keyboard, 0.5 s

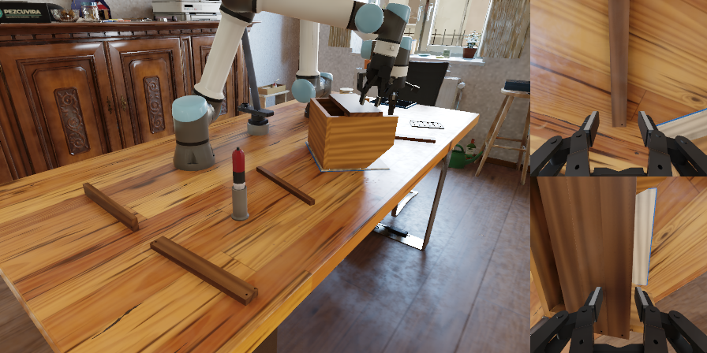R 366 263 1177, -18 98 -1, 98 18 7, 46. L 543 371 1443, 0 100 0, -32 0 -95, 55. Camera 489, 0 43 90, 100 -1 0

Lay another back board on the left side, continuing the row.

R> d1 r48 w1 z9
